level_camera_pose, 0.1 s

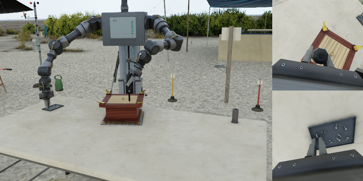R -717 670 2080, 0 100 0, 50 0 87, 10. L -66 420 1766, -56 82 -15, -26 0 97, 31. Base. Camera 698, -1 26 97, 100 2 0
R321668770500600500550500587010 L483605691444582485474500597031 B500500500

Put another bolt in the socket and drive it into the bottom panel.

R320668770500600500550500587010 L483605692444582485474500597000
